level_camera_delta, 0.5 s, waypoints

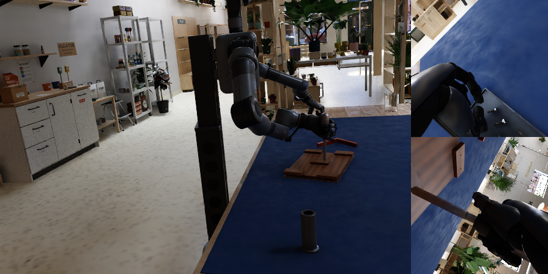R 485 431 1445, 58 32 -75, 78 4 62, 0, tips 66 96 78, 24 37 81, 6 31 72, -12 27 66. L 617 544 2175, 0 100 0, -88 1 47, 0, tips 17 -37 107, 25 -56 108, 6 -44 75, -13 -40 67. Base. Camera 576, -3 25 97, 99 11 0

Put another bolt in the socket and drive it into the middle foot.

R499499500500500500500t501499501i500500494m500503493r500503494 L500500500t500500500i500500500m500500500r500500500 B500500500
